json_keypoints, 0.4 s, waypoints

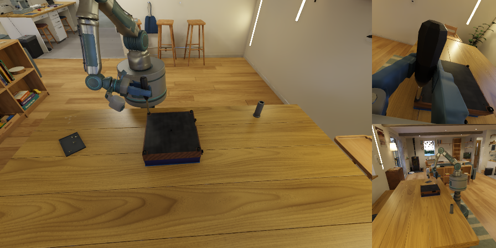R 454 97 999, 0 96 -28, 100 0 -3, 31. Base. Camera 1224 226 1467, -74 7 -67, 7 100 2
{"arm": {"points": [454.5, -17.7, 1033.0, 428.4, 97.5, 999.7, 479.5, 97.3, 998.2]}, "base": [0.0, 0.0, 0.000]}

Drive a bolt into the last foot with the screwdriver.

{"arm": {"points": [455.6, -17.0, 1033.2, 444.9, 98.0, 999.2, 465.3, 97.9, 998.6]}, "base": [-0.1, -0.1, 0.000]}
